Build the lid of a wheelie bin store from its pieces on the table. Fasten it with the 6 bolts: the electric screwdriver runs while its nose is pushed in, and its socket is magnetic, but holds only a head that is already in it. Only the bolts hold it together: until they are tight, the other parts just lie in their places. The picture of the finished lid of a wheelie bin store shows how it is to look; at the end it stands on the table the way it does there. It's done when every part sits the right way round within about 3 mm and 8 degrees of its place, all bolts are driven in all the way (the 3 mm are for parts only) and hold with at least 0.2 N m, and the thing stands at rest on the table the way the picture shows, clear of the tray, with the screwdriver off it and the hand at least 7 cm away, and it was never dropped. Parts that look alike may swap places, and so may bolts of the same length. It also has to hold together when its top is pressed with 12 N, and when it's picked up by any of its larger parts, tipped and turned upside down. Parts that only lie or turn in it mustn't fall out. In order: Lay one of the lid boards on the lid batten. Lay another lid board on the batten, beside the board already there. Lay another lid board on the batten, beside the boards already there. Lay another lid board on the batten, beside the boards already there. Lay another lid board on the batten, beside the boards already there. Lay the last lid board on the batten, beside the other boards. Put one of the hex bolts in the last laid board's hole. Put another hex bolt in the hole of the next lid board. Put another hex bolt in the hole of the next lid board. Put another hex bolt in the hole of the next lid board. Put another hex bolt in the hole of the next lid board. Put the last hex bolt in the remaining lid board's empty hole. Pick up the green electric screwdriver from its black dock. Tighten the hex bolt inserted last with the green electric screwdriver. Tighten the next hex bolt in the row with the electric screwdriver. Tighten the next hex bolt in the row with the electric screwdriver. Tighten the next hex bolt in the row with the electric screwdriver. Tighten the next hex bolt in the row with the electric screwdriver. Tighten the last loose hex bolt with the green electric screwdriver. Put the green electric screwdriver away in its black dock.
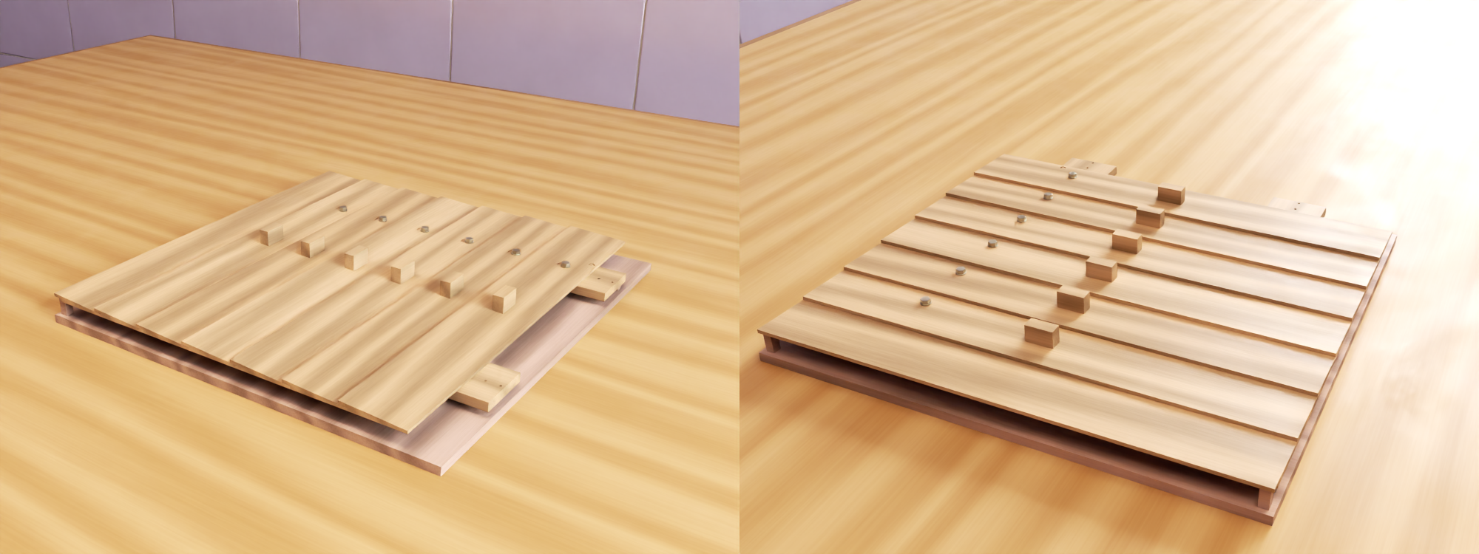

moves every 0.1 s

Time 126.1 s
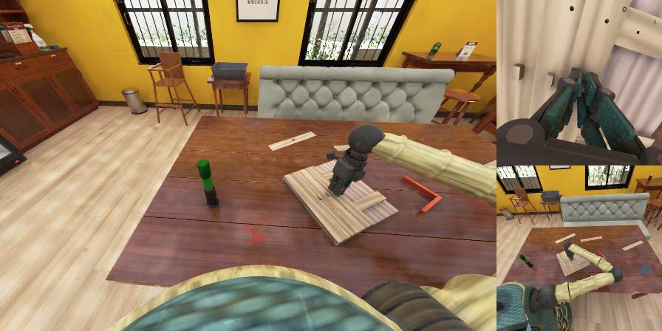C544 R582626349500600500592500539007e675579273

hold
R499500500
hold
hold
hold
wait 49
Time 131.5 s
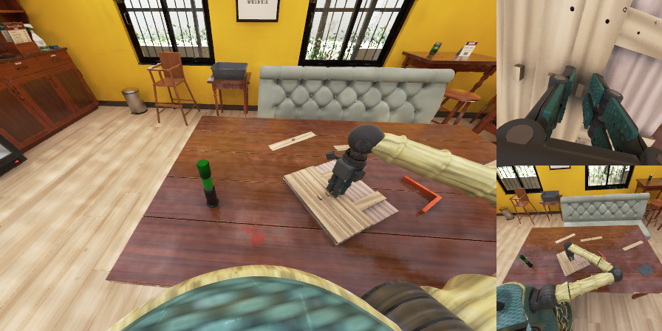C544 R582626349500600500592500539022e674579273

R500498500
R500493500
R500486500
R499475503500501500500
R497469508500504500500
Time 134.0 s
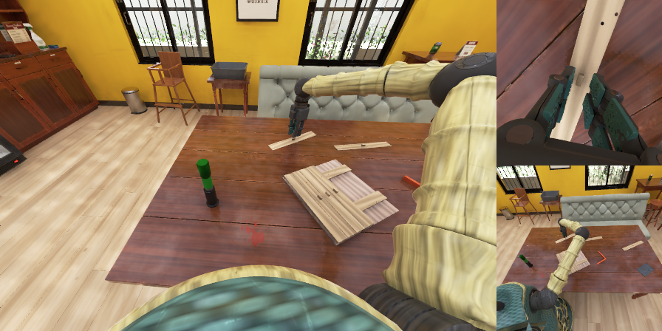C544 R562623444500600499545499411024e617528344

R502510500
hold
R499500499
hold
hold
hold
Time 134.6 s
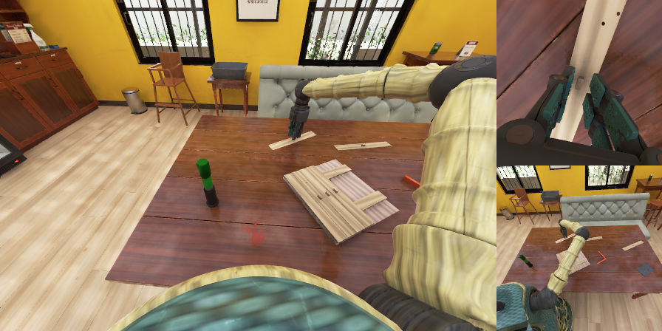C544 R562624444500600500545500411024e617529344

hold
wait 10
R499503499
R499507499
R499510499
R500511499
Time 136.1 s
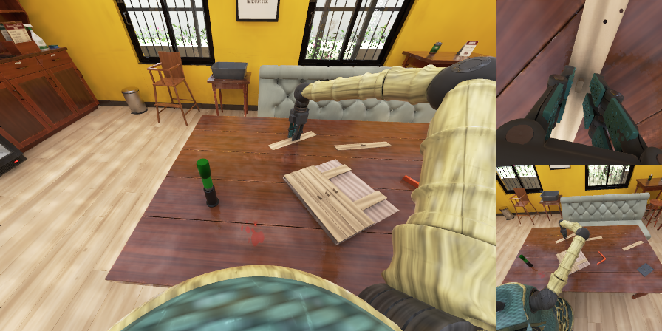C544 R562627444500600500545500410024e617530344

R500507499
hold
hold
R499500500500500500476
R499500500
hold
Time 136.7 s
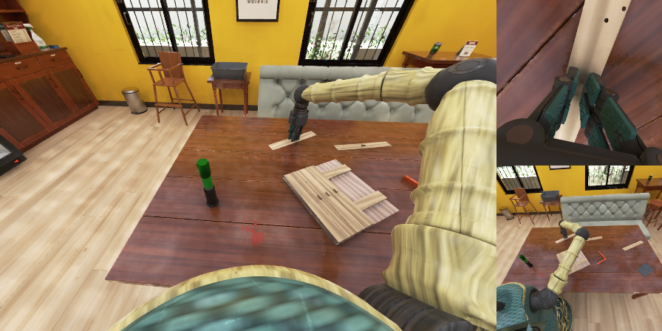C544 R562629444500600500545500411007e617531345

hold
hold
hold
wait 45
R500495500
R500489500
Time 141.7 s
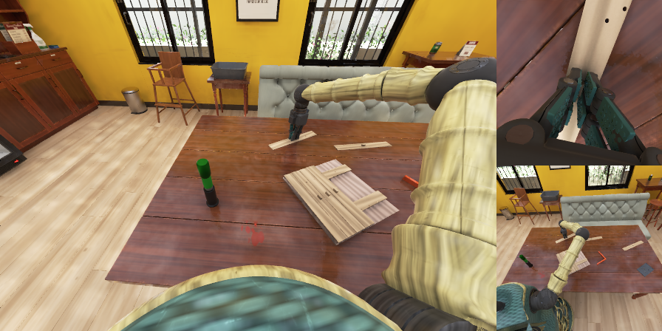C544 R562628444500600500545500411007e617531345

R500479498
R501468496500499500500e505489492
R504465487500494500500
R508473473500487499500
R513484461499482499500e533496472
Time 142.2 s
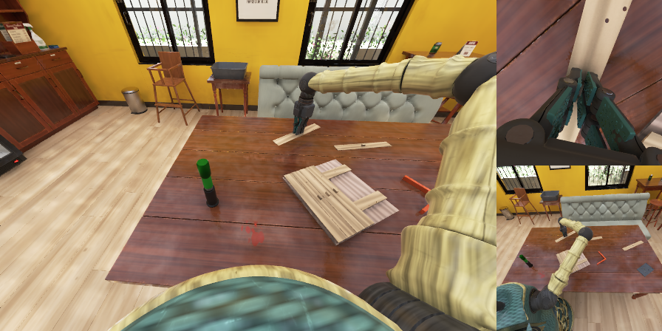C544 R564615438500600501553500415007e623525338

R516494454499478500500
R517499450499476500500
R517500448499476500500e541511464
R516499448499476500500
R517501449499475500500
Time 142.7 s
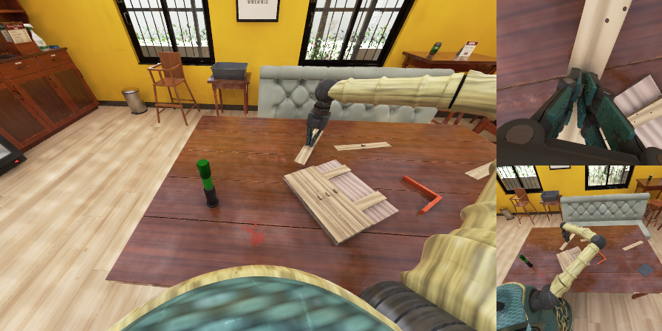C544 R572613412500600501584500445007e644530318

R518502449498475500500e536523463
R517501449498476500500
R517501448499476500500
R518500448499475499500
R518500448499475499500
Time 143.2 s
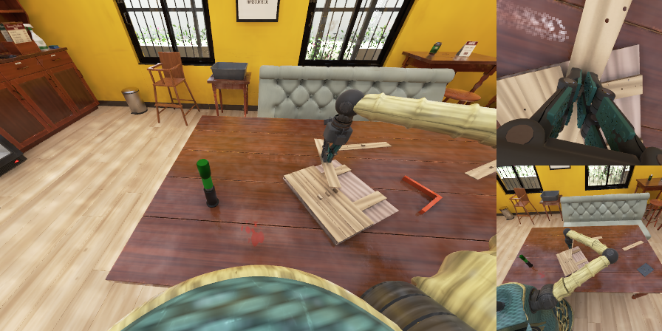C544 R582614381500600501600500493007e663545296

R517500449499476499500
R516500450499476500500
R517500450498476500500
R515505457498479499500
R511513468499484499500e506544474
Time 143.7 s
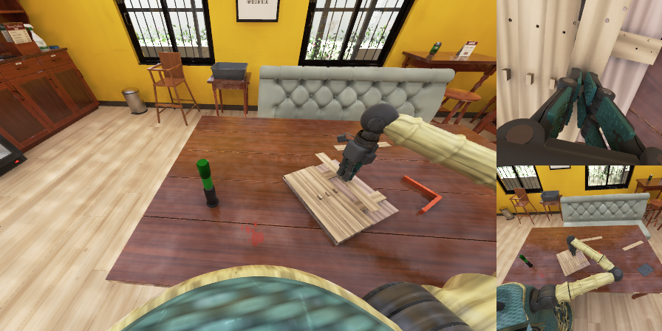C544 R590615356499600501594500533007e674577274

R506517481499490499500
R503517492
R500512498
hold
hold
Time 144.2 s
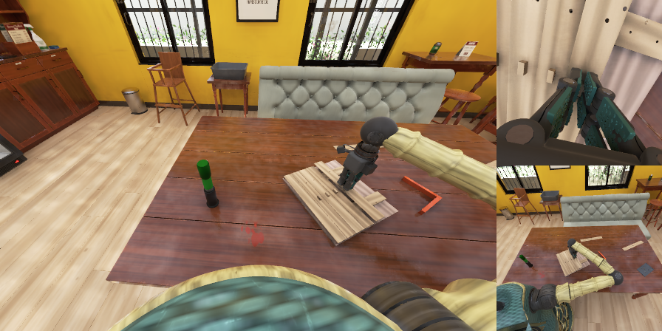C544 R592622353500600500592500539007e675585269

hold
hold
hold
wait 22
R499501500
R499504499500500501500
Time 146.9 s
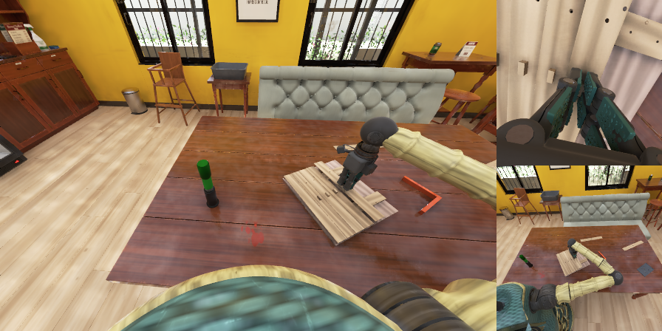C544 R592622353500600500592500539007e675585269

R500506499
R500506500
R499504500
R499503500
R499503500
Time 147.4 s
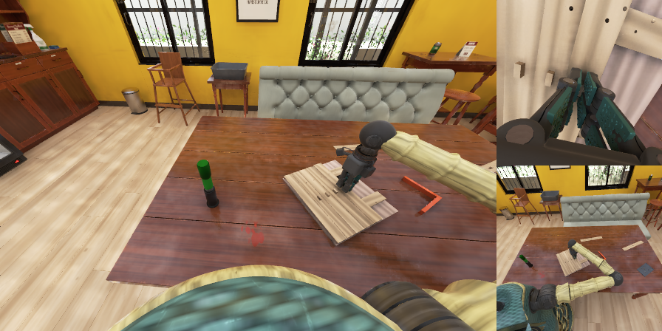C544 R592625353499600500592501539007e675587268

hold
R499501500
R499501500500499500500
hold
R500500499500500500500
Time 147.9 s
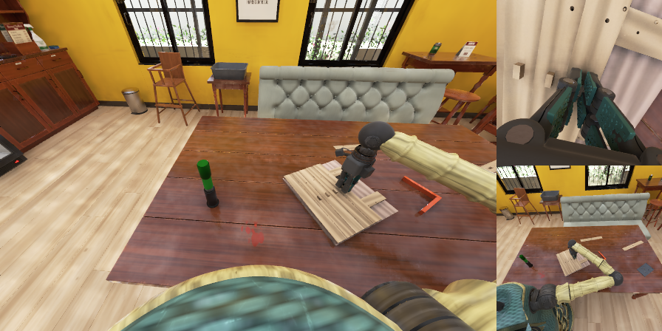C544 R592626353499600499592501539007e675586268

R500500498500501500500
R499501499500502500500
R498501500500501500500
R499500499500499500500
R500500499
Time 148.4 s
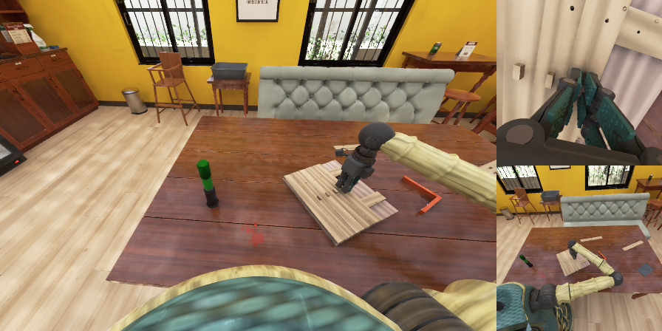C544 R591626353499600500592501539007e675587268

hold
hold
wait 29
R499500500500500500515
R499499500
R500498500
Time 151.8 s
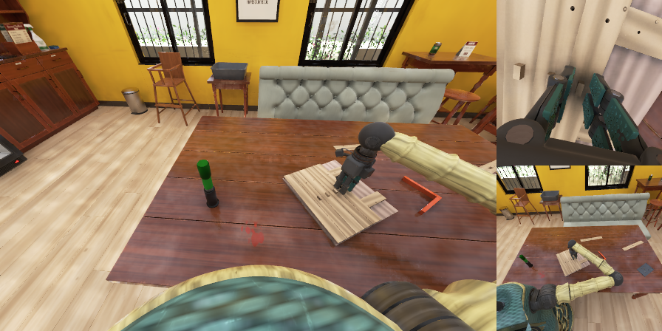C544 R591626353499600500592501539022e675587268

hold
hold
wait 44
R499498499
R499494500
R499487500
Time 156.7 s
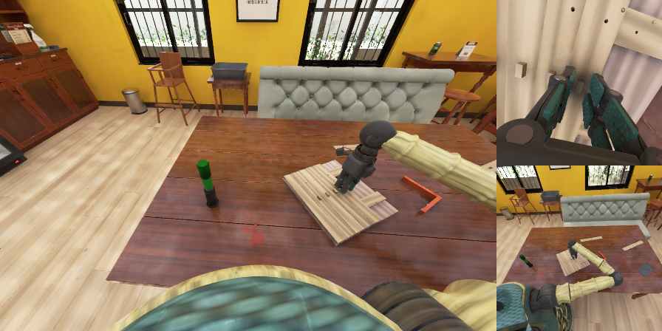C544 R591624353499600500592501539022e675587268

R500475500
R500467500
R499473500
R499483500
hold
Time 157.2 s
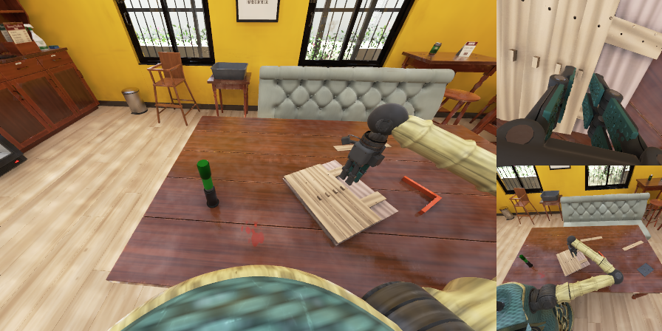C544 R592612353499600500592501539022e675583270

R499498500
hold
hold
hold
B498500501
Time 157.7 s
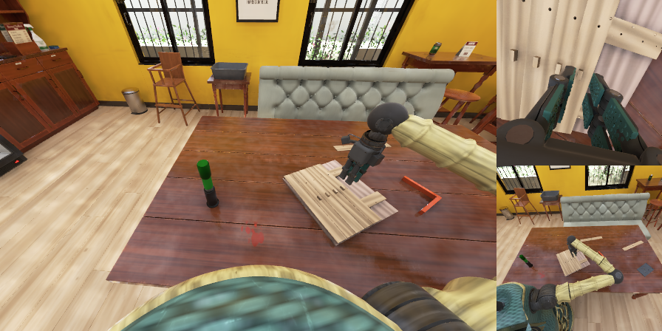C544 R591612353499600500592501539022e675582271

R497499501 B492500506
R493499503500499500500 B482500513
R488499506500498500500 B472500521
R484499508500497500500 B463499529
R482498509500496500500 B455498536
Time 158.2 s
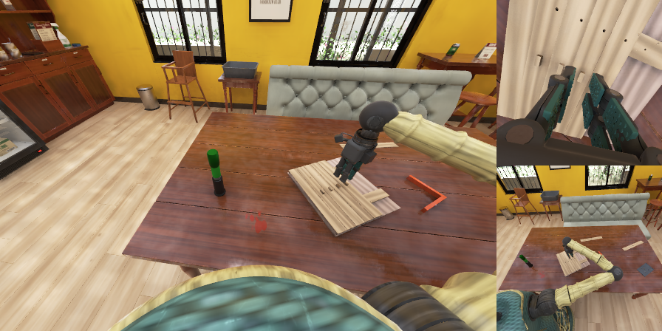C544 R586612356499600499591502542022e675574275

R483499509 B447498540
R487499506501498500500e495485513 B441498542
R490499504501498500500 B436497546
R490499504500498500500 B433497549
R491499504500498500500 B431497549
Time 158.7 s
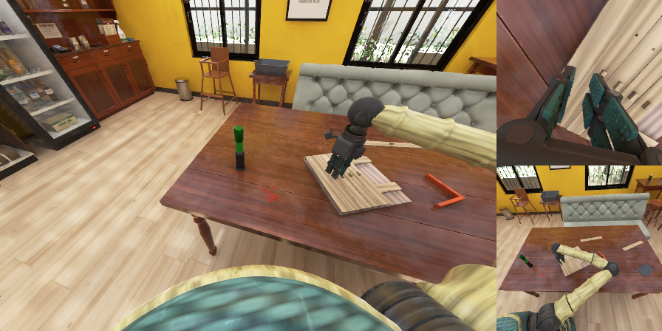C544 R580611360500600499589501546022e672563283

R495499501 B431497550
R498500501 B432497549
R500500500 B435497547
R503500498 B440497543
R506500497500501500500 B445498539
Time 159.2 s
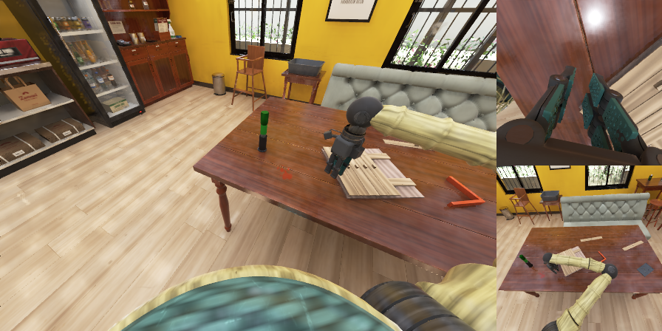C544 R579610360499600499588501547022e671562283

R509500496500502500500 B452498533
R512500494501503501500 B461499528
R513501494500503500500 B470499521
R514500492500502500500 B480499514
R514500493499503500500 B490499507
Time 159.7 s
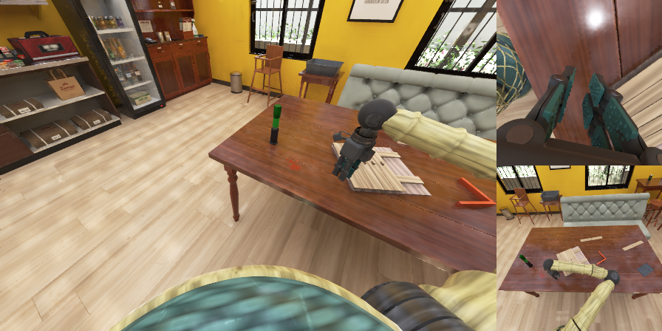C544 R586610356499600500591501542022e674572277

R516501491499503500500 B498499499
R517500490500503500500 B500499490
R518500488500504499500 B500499481
R519499485500504499500 B501500472
R519500486500504500500 B501500463
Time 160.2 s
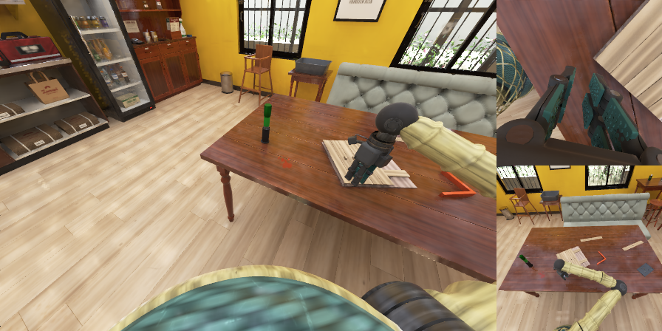C544 R596610349499600500593501536022e675588269

R519500486500504500500 B501500455
R518499485500504499500 B500500447
R516499486499504499500 B500500440
R514500487499504499500 B500500433
R513500488500503499500 B500500428
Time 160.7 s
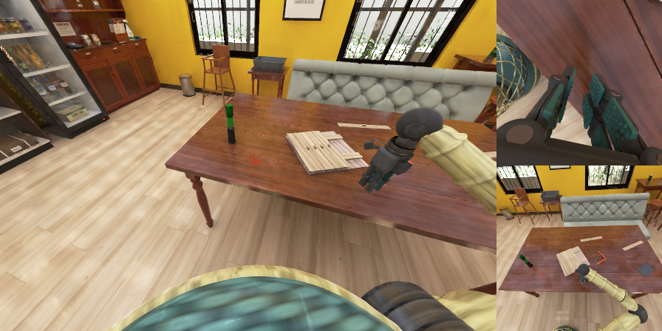C544 R605611343498600500596502529022e674602257

R511500490500502499500 B500500424
R509499491500502500500e500504487 B500500421
R507499493500502500500 B500500419
R505499494e501497491 B500500418
R503500497500501499500 B500500417
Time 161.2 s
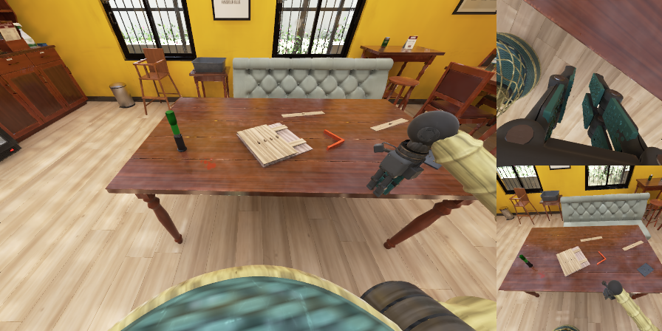C544 R610611338498600500597502526022e674606251

R501500498 B500500419
R499499500 B499500421
R496499502 B499499424
R494499504500499500500e500497507 B500499428
R492499506500498500500 B500499434
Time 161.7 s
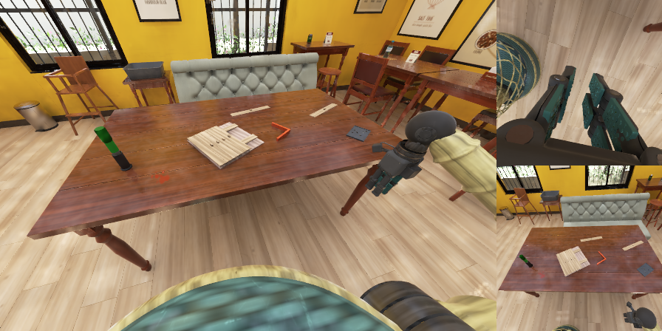C544 R608611339498600500596501526022e673605256

R490500508500498500500 B500499440
R488500509500497499500e501488514 B500499447
R487499511500497500500 B499499455
R485499513500497500500 B499499463
R484499512500497500500 B500499471
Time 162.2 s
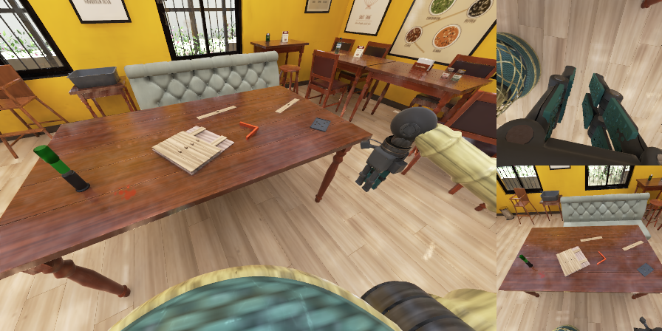C544 R602611345499600500595501531022e674598261

R482499513500496500500 B500499480
R480500514500496500500 B500499490
R480500514500496500500 B503499498
R482499513500496500500 B510499500
R487499509500497500500 B521499502
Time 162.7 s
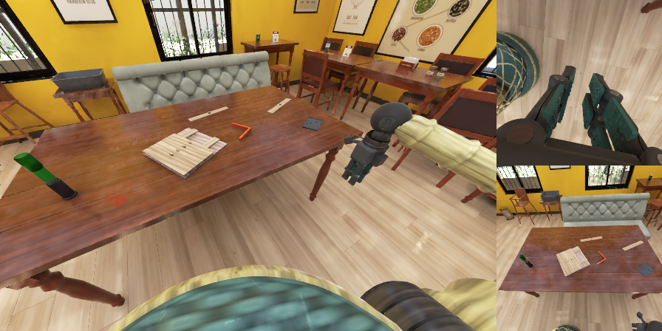C544 R593611352499600499593501538022e675583269

R492500506 B532500505
R492501506500499501500 B541500508
R493500505 B550500507
R497499501500499500500 B557501506
B563501506
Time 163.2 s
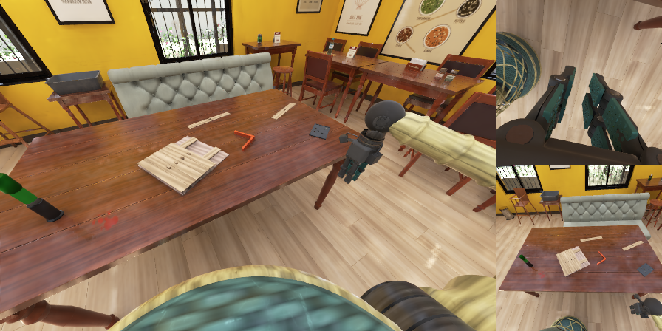C544 R590611354499600499592501540022e675578269

B566501505
R500500499 B568501504
R501500498 B567501503
R501499498500501500500 B566501502
R501499499 B562501502
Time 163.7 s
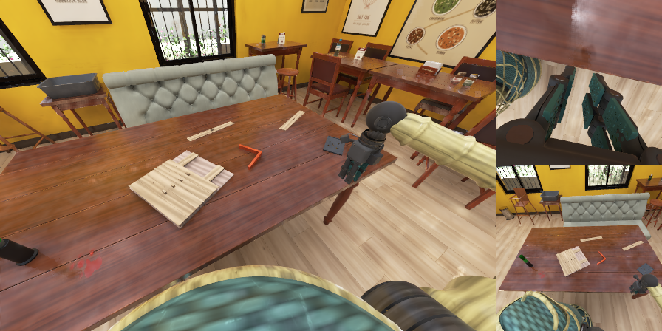C544 R590611353499600499592501539022e675579268

R501499498 B556501501
B549501500
R501499497 B540501499
R501499498 B530501499
R501499498 B520501499
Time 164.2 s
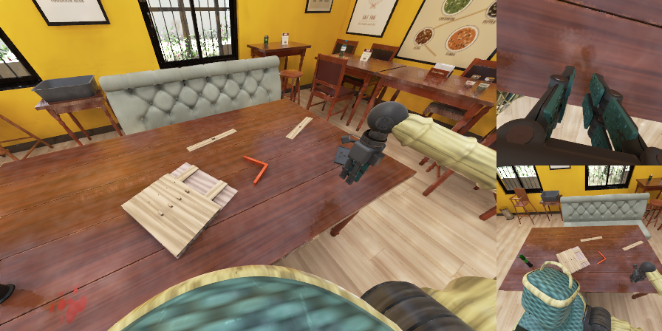C544 R591611353499600499592501539022e675580269

R501499498 B509501498
R501499497501501500500
hold
R498499500500500500500
R498500502
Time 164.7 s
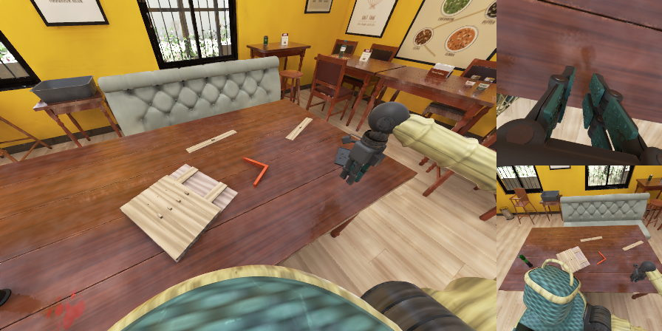C544 R591611352499600499592501538022e675581270

hold
R499499500
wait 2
R499500500
B500500500
hold
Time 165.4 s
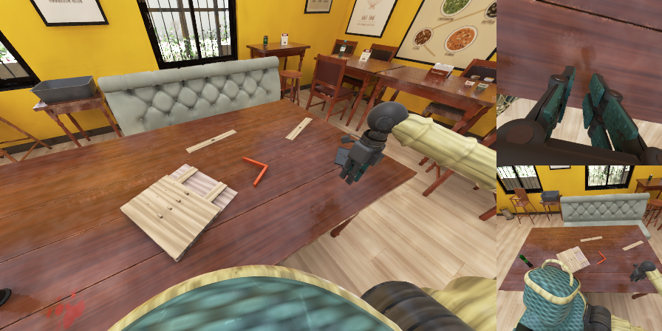C544 R591611353499600499592501539022e675581271

R500499499
hold
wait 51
R499500501
R499500506500501500500
R498500514500504500500
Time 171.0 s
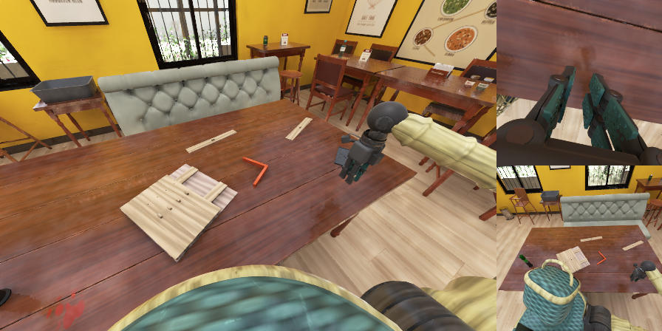C544 R591611354499600499592501538022e675580271

R496500529500508500500
R493500543500511500505
R493501551500512499500
R494501553501513499500
R495501554501513500496
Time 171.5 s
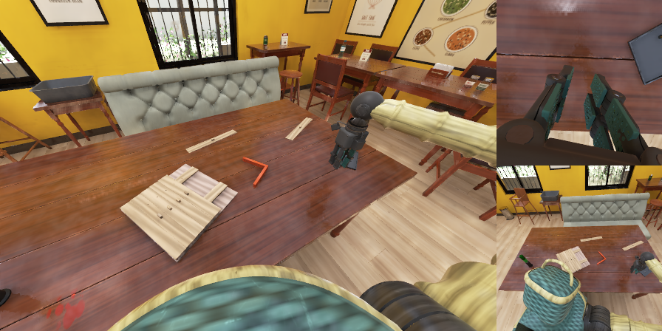C544 R589612373500600498598501522027e669558287

R495501556501513500500
R495501556501513500500
R494501555502514500500e474474537
R494501554502514500500
R494502555501513500500
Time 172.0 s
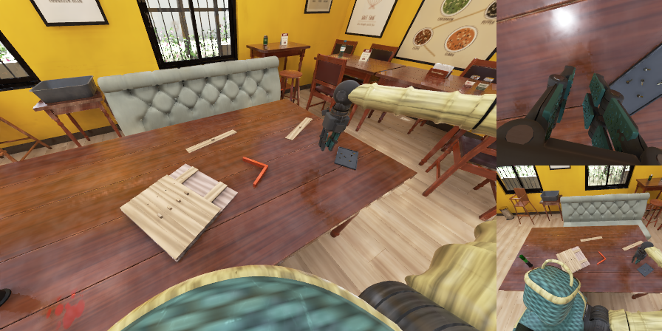C544 R587613406499600499600501495024e655541308

R493502555501513500500e468484538
R493502554502513499500
R494502554502513499500
R493501554501513500500e464495537
R493501554501514500500
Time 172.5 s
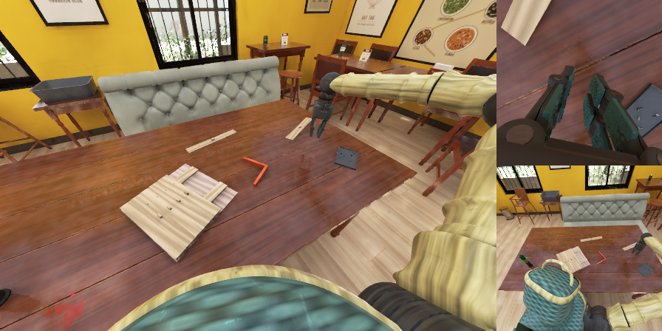C544 R584614435499600499596500471024e637534330

R494502553501514499500
R494501553501513499500e459505536
R494501554502513499500
R495503554502513499500
R494506551501512500500
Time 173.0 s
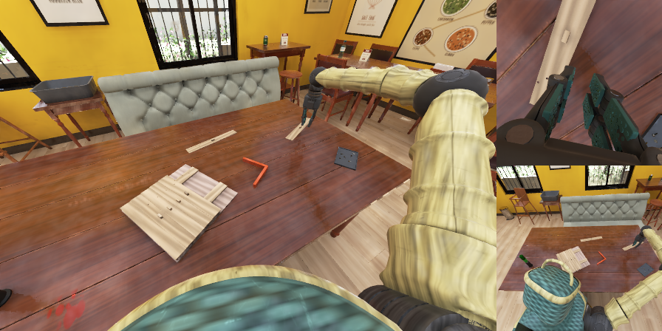C544 R581616464500600499585500448024e613538350

R494514541501510500500
R496521529501508499500
R499520515e486519511
R499516505
R500508500
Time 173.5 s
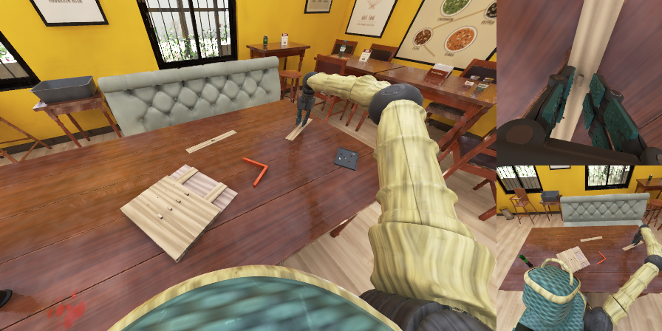C544 R580624477500600498579499439024e599549360

hold
R500499499501500500500
hold
hold
hold
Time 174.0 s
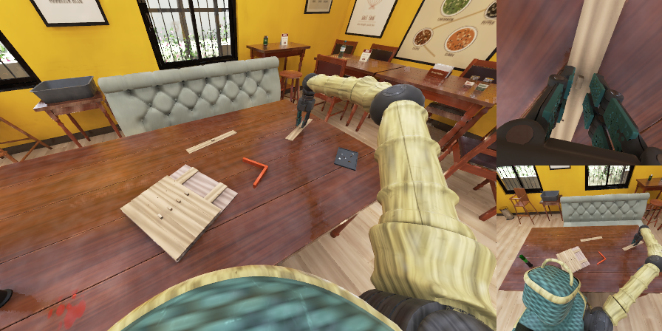C544 R580626477500600500579500439024e600549360

R499499500
hold
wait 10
R500503500
R501508500
R500510499
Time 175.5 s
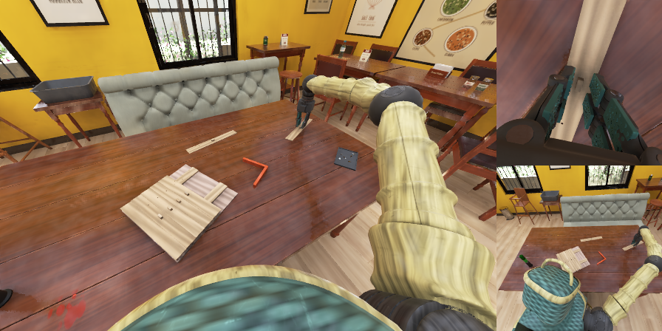C544 R580628477500600500579500439024e599549360

R500509499
R500506499
R500502500
hold
R499498500500500500476
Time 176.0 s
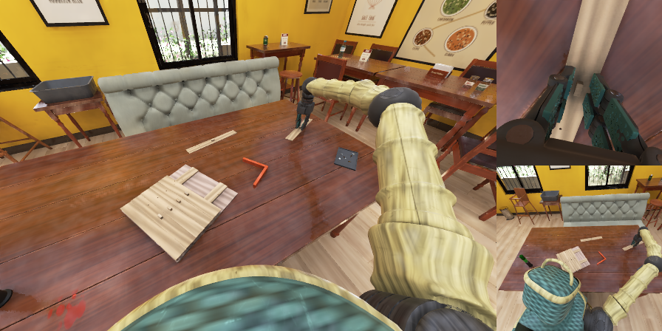C544 R580631477500600500579500439024e599551361

hold
hold
hold
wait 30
R500494499
R500487499
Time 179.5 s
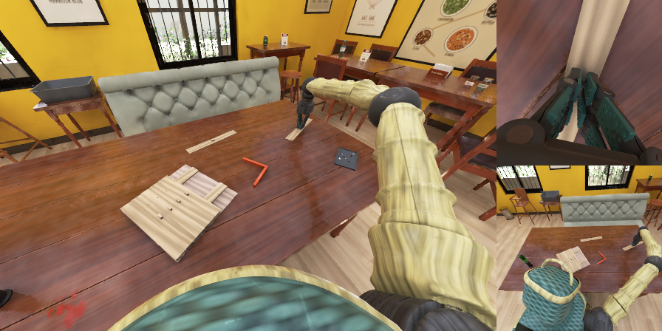C544 R580630477500600500579500439007e599550360

R499476499500501500500
R497467498
R488467489500504500500
R477476478500508500500e513477487
R467486469500510500500
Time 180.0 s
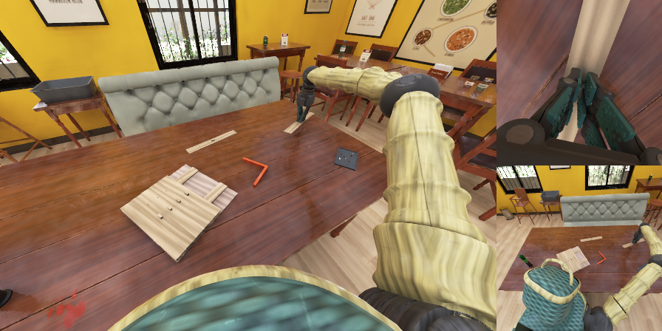C544 R575616473500600500575500434007e602540357

R460493465499512500500
R457497463499513500500e509480488
R457500462499513500500
R458501462499513501500
R457500463499513501500e501483492
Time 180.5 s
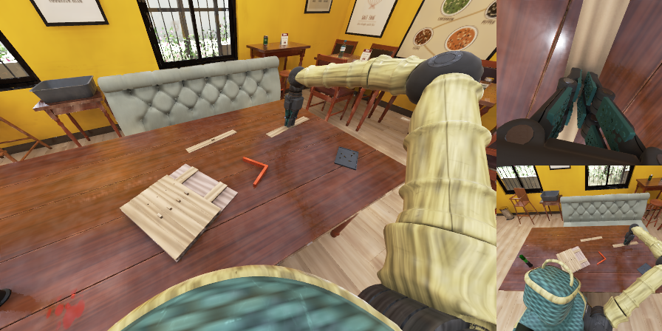C544 R553614454501600500557500418007e607528350

R457500463499513500500
R458500462499513500500
R458499462500513501500e494484495
R458499462500513501500
R458500462499513500500e488485498
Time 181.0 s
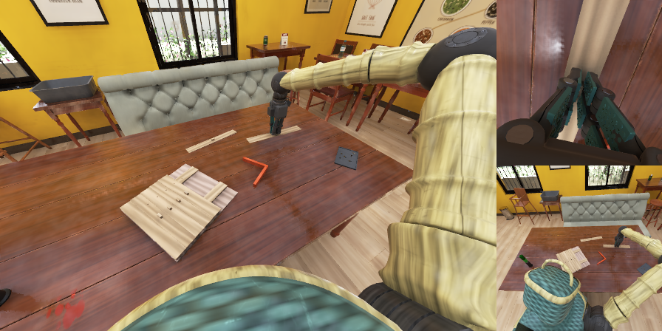C544 R531614434500600501536501407007e604518346

R458500462499513500500
R458501462499513500500
R459500463499513501500e482483499
R459499464500513501500
R460499465500513500500e478484499
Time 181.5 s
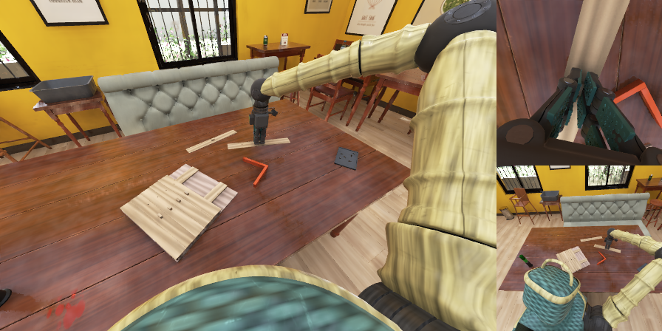C544 R508614414500600500512500401007e595508345

R459499464499513500500
R458501464499513501500
R458501464500513501500e469483499
R458500464500513500500
R458500463499513500500e465484498
